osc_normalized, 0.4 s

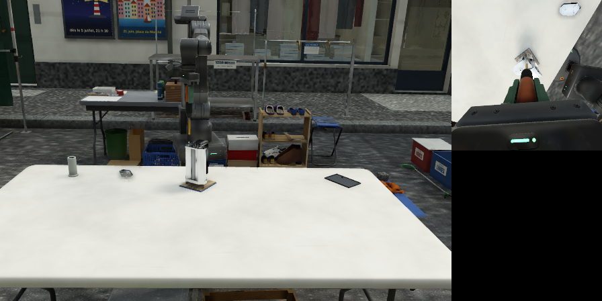R 500 -133 1170, 1 1 -100, -97 -24 -1, 29. Base. Camera 2268 -432 1518, -92 25 -31, 25 97 2

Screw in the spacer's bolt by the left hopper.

[0.002, 0.029, -0.038, 0.000, 0.000, 0.000, 0.99, 0.000, 0.000, 0.000]
